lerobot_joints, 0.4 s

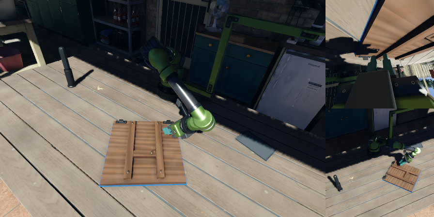R joints -7 61 56 91 -102 130 -44, 311 179 52, -16 -66 -73, 97 -23 0, 20. Camera 792 431 593, -67 -40 -62, -57 82 8
{"j1.pos": -6.7, "j2.pos": 61.3, "j3.pos": 56.5, "j4.pos": 91.0, "j5.pos": -101.9, "j6.pos": 130.0, "j7.pos": -44.0, "grip.pos": 21}

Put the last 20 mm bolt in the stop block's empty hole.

{"j1.pos": -5.3, "j2.pos": 64.2, "j3.pos": 55.8, "j4.pos": 83.6, "j5.pos": -98.5, "j6.pos": 135.8, "j7.pos": -38.8, "grip.pos": 21}
